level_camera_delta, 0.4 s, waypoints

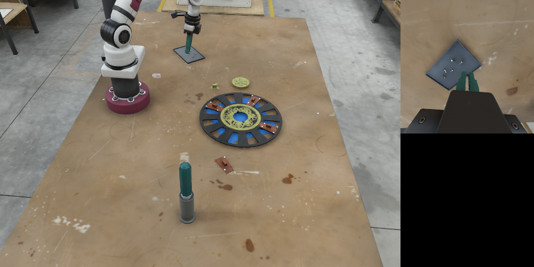R -55 754 1350, -15 99 4, -31 -1 -95, 6. Camera 1563, 0 69 72, 100 0 0

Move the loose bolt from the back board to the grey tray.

R493517515501505501499
